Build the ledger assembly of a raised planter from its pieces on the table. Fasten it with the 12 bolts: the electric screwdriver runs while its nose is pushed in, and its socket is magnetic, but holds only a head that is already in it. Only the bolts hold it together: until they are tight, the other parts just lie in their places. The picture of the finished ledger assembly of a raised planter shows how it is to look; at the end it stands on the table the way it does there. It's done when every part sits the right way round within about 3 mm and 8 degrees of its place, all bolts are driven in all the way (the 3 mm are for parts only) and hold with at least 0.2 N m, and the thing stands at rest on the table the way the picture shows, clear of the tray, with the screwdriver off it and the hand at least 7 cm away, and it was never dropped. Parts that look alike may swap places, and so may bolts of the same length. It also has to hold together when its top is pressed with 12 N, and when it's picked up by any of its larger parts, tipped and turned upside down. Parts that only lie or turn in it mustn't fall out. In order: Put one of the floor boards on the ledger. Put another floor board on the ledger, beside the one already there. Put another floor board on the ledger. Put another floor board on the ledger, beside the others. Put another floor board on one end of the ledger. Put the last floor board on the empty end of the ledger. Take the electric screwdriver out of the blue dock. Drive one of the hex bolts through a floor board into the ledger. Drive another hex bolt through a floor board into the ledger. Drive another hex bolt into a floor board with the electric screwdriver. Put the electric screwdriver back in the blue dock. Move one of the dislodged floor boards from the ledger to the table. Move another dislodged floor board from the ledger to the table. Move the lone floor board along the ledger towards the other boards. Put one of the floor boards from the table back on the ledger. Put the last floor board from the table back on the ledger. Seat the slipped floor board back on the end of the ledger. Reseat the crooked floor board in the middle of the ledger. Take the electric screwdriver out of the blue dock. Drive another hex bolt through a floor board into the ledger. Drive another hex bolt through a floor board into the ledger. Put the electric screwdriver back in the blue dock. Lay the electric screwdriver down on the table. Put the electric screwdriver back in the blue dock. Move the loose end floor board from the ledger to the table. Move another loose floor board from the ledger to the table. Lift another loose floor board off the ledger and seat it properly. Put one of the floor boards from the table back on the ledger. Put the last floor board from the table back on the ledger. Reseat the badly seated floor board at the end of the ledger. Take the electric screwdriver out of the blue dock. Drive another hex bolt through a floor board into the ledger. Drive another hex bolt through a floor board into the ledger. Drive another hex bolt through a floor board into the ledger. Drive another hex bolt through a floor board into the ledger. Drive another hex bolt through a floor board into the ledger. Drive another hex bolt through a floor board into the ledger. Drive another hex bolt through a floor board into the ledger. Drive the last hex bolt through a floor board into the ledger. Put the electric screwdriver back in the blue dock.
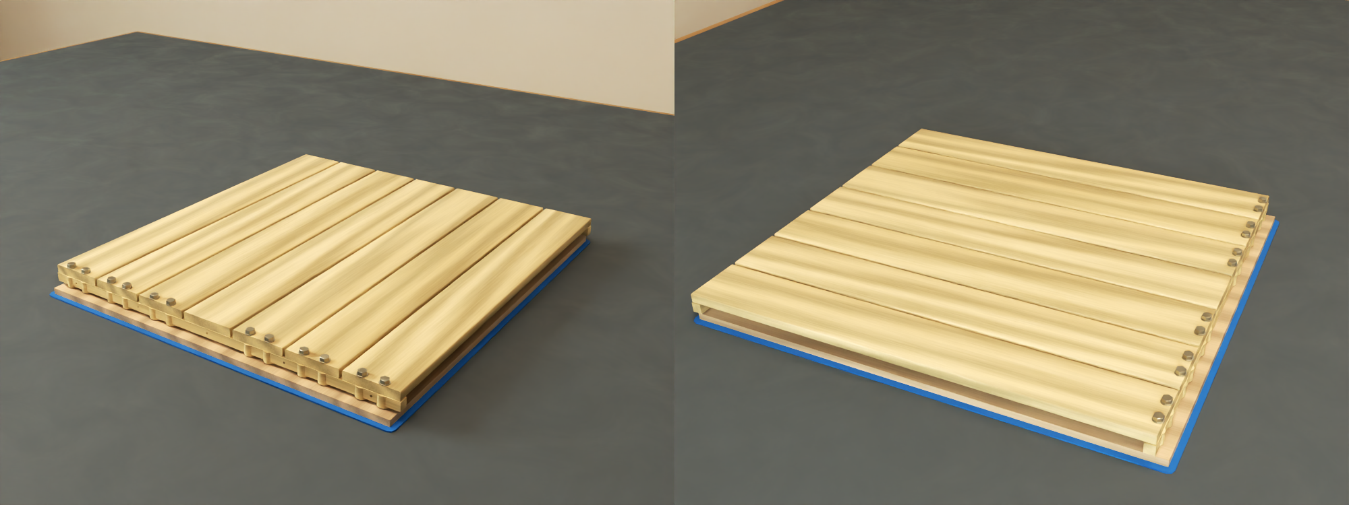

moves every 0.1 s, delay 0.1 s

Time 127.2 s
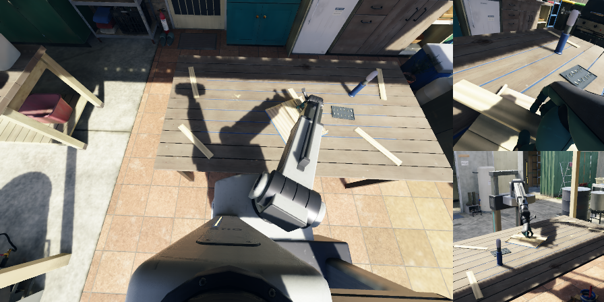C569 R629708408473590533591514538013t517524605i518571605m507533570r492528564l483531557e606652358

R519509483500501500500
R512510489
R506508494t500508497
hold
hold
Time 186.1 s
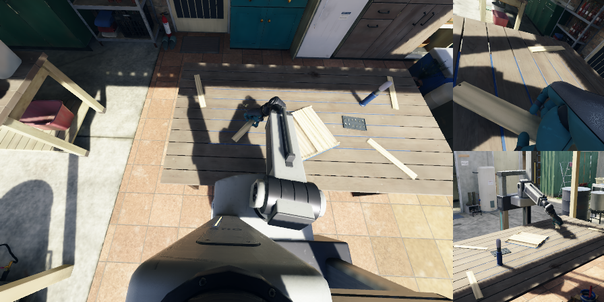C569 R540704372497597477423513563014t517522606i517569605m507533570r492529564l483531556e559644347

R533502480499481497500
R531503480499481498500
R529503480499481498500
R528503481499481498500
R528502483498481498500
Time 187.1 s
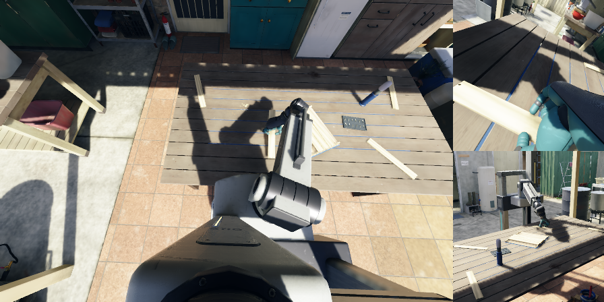C569 R572707356517596479401517499014t517522606i517569605m507533570r492529564l483531556e580646349

R529503496492482498500
R527504496492483497500t501510496
R525505496491484496500
R524506496490485496500
R523508496491486495500
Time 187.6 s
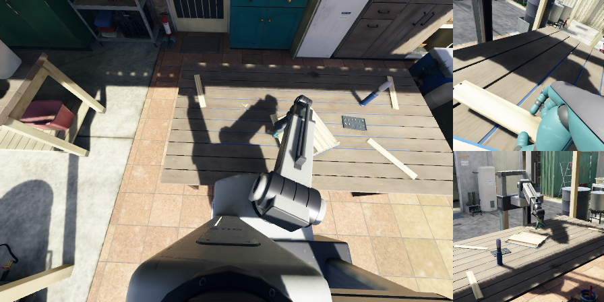C569 R586709353528592472407518467014t518522606i517569605m507533570r492529564l483531556e587650358

R519510496494491496500
R513512497t499510496
R508508499
R503503501
hold
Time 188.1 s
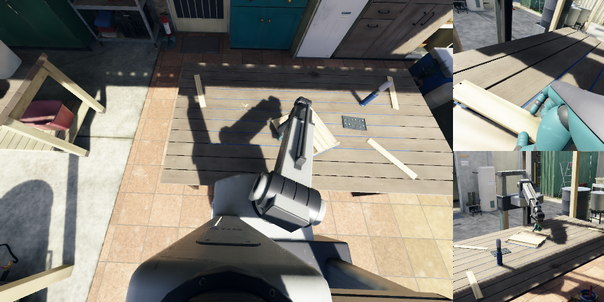C569 R591713352532590470410519462014t517522606i517569605m507533570r492529564l483531556e589655360

hold
hold
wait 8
R500500501500499499500
R500500501503499494500
R500500500506499488500
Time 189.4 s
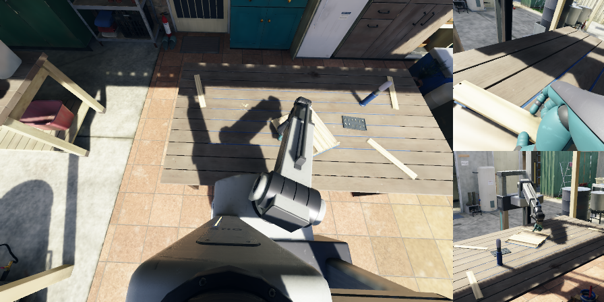C569 R591713352534590471410521461014t517522606i517569605m507533570r492529564l483531556e587654359

R500501500507499485500
R499501501508499484500
R499501501508499484500
R499501500507498484500
R499501500507498484500
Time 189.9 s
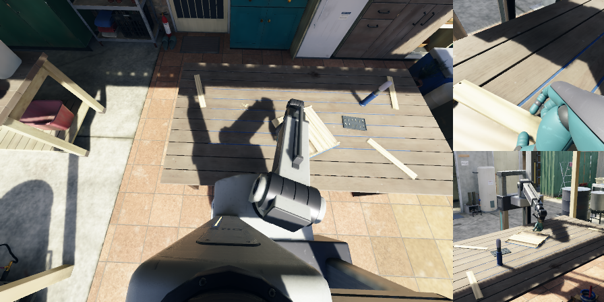C569 R592713352558579483421550465014t517522606i517569605m507533570r492529564l483531556e574652352

R499501500508499484500
R499502500508499485500
R499503500507499486500
R501504501504499491500
R502503502
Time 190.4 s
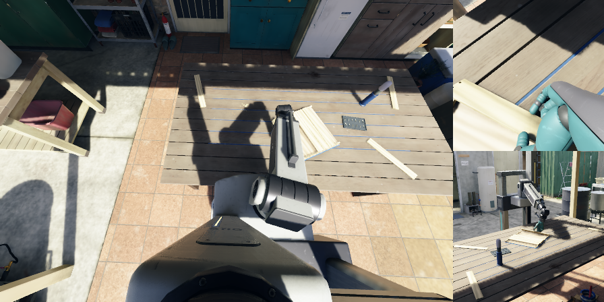C569 R592714352578562494439574472014t517522606i517569605m507533570r492529564l483531556e563653345

R503503502
R503503502500500500500t500507497i501492496r500500499
R504502502500499505500t500502499i500497499
R506501502499499511500t500499500i500501500r500500501
R506499502498499514500r499500500
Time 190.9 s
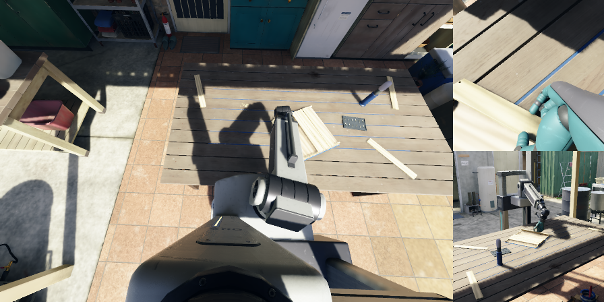C569 R593715353575566495435570471014t517522606i517569605m507533570r492529564l483531556e568652346

R504498502498499514500t500498500i500501500r499500500
R503499503498499514500i500502500r500500499
R502501503498498514500t499497501i499504500m500500501r500500501l500500501
R503501503498498514500t499495502i499508500m500500506r500500503l500499504
R503501503498498515500t499497501m500502509r500499506l500500508
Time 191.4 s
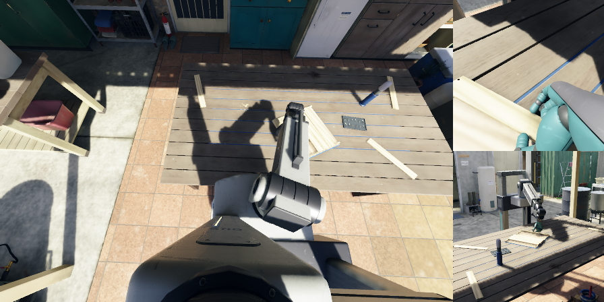C569 R594715354555583494420550466019t517519607i517573605m507533571r492529565l482531557e580651349

R503501503498498515500t500499500m500502509r500501509l500500505
R502501502498498514500t500501499m500503508l500501508
R501501501497499513500m499502507r500502505l500501505
R500502501495500512500m499501506r500502504l500501506
R499503501495500512500
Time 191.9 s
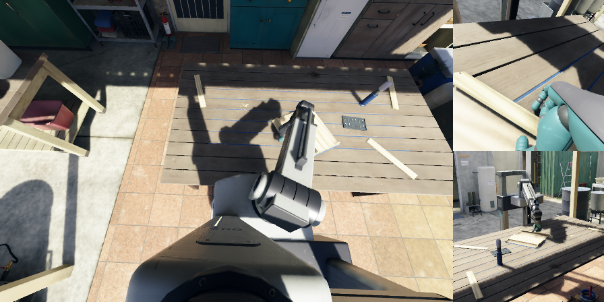C569 R594716354531595491411526462025t516517607i516578605m506536584r492530575l482532567e592653353

R499503500495500511500r499501502
R498503499496500508500l500501502
R495502498497500505500
R493501497
R493500498500500499500
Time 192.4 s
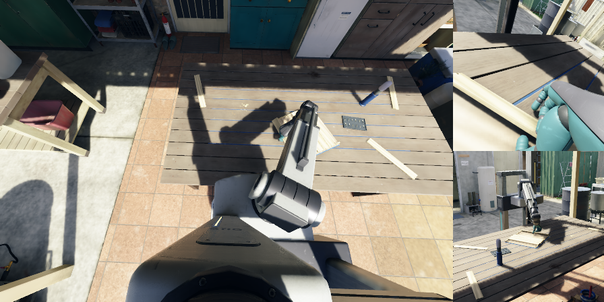C569 R592717353517597485409510461025t516517607i516578605m506536587r491532578l482532570e595657355

R494498498503500494500
R495496498504500491500
R495495498504500492500
R494495499503500494500
R492496498501500496500
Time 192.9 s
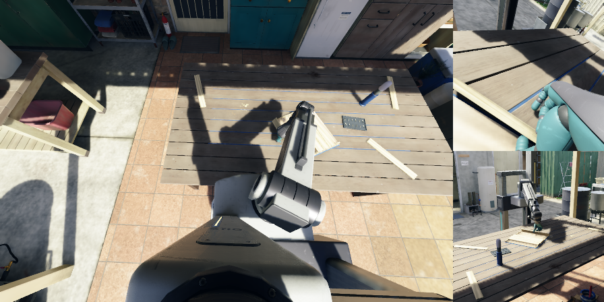C569 R589715352528596490410522462025t516517607i516578605m506536587r491532578l482533570e587652351

R491497497
R489497496
R487498495
R487499495499500502500
R488500495498501504500
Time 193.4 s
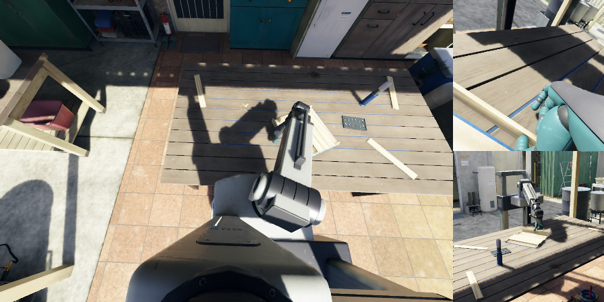C569 R582714350529595490411523462025t516517607i516578605m506536587r491532578l482533570e581651348

R496499499493501504500
R504498504488501504500
R508497506486502505500
R508497505487502504500
R506498503491501502500
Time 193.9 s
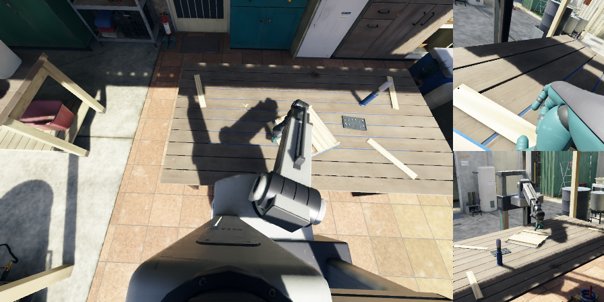C569 R583712350521593471408509461025t516517607i516579605m506536587r491532578l482533570e587655358

hold
hold
hold
hold
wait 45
R500504500500501500500
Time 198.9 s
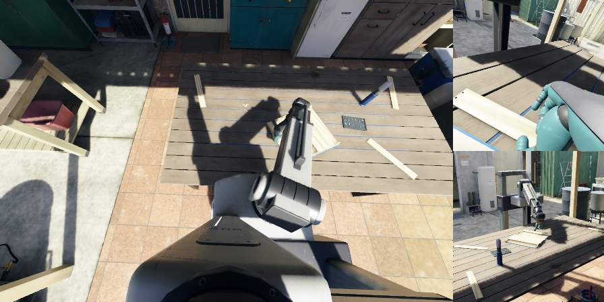C569 R583712350521592468408507461025t516517607i516579605m506536587r491532578l482533570e587656359

R501510499501502499500
R501512500501502499500
R502511501501502498500
R502509501
R501507500
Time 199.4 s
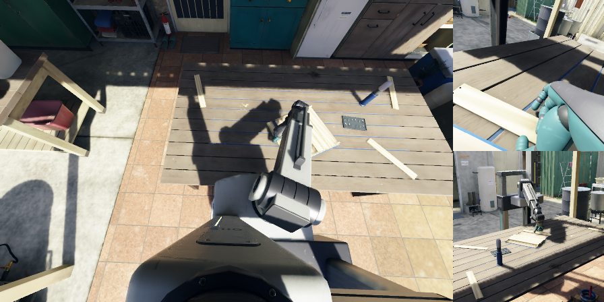C569 R584717349522592469407510464025t516517607i516579605m506536587r491532578l482533570e588660358

R500505500
R500504501
R500503501
hold
hold
Ri499501501
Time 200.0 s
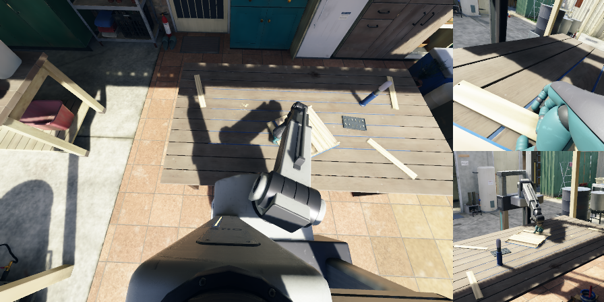C569 R584719349522592469407510464024t516517607i516578605m506536587r491532578l482533570e588661358

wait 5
Rt501503498i500497501
R500502501t500505498i500496501
Ri500496501
Rt500504498i500495500
Rt501504499i500495500
Rt501504499
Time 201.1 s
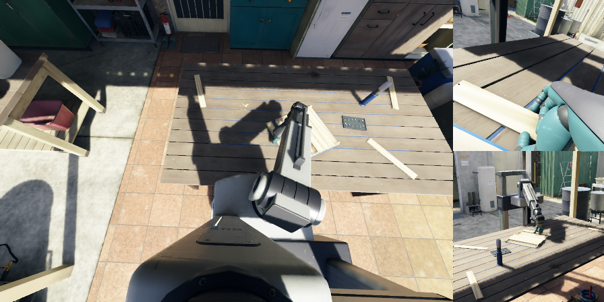C569 R584719349522592469407510464017t517523604i517574605m506536586r491532578l482533570e588661358

Rt500501500i500499500
Rt501504499i501496499m501500498r501499497l501499498
Rt501508498i501492498m501498496r501499496l501499496
Rm501498496l502499496
R500502501t501509498i501492498m500498496r500499496l502500496
Rm500498496r500499496l502500496
R500503501m500499496r500499496l501499496
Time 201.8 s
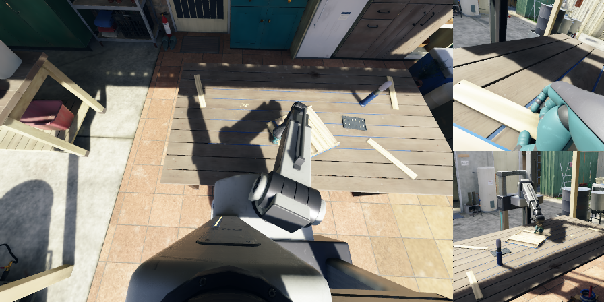C569 R584719350522592469407510464014t517523604i517572604m507533580r492530573l484531563e588661358

Rt500509497m500499496r500499496l501499496
Rm500499496r500499496l500499496
R501503501m500499496r500499496
Rm500499496r500499496l500500498
Rm500500496r500499496l500501498
Rr500500496
Rm500500497
R501501501m500501498r500500497
R500498501m500501498r500500498
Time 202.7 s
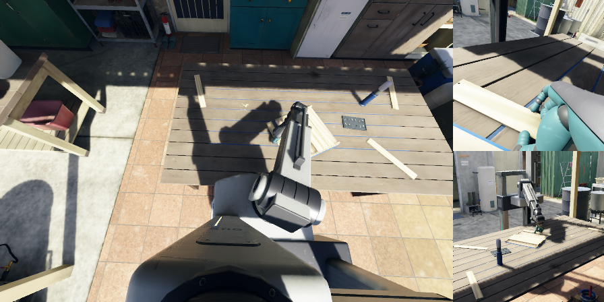C569 R584719350522592469407510464014t517523604i518572604m507532571r492529565l483531557e588661358

R500494501
R500492501
R500489501t501509497i501492498
R500487501
R500486501i501491497
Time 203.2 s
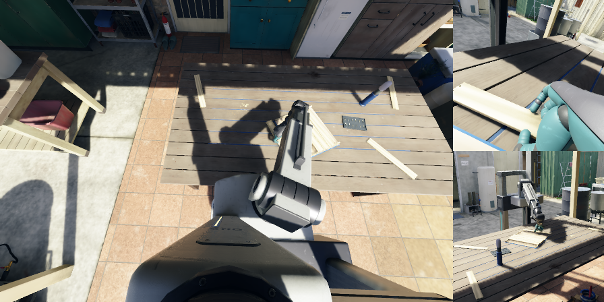C569 R584714350522592469407510464012t517525604i517573605m507533570r492528564l483531557e587657358

R500485501t500508497
R500488501
hold
hold
hold
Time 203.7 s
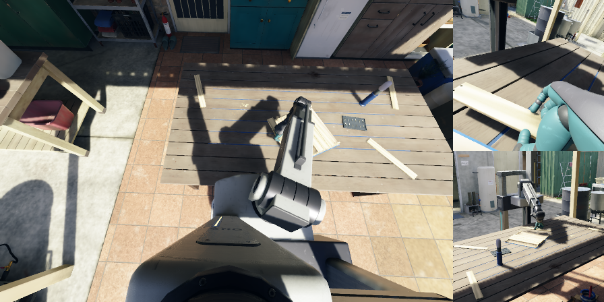C569 R584710350522592469407510464012t517525604i517572605m507533570r492528564l483531557e587653358

hold
hold
hold
hold
Ri502490496
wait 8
R501498501
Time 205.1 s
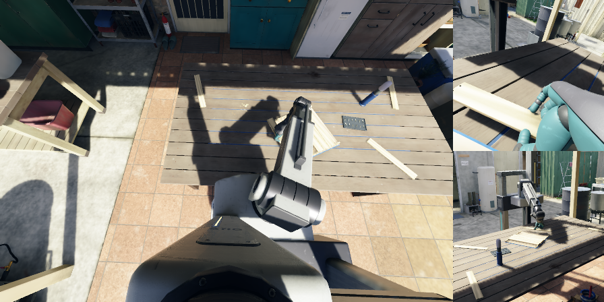C569 R584710350522592469407510464012t517525604i517572605m507533570r492528564l483531557e587653358

R505492503
R511487506
R521487510499500499500
R530490513498499498500
R538495516498499497500t499508498
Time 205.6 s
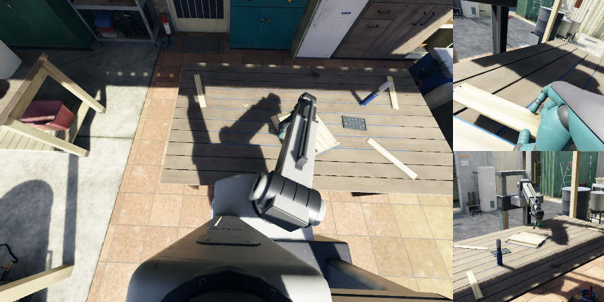C569 R592704353523592468408511464012t517525604i517572605m507533570r492528564l483531557e594649362

R541499517499499497500
R542503517499499498500
R540506515499499498500
R534510512499499497500t501508497
R526513509
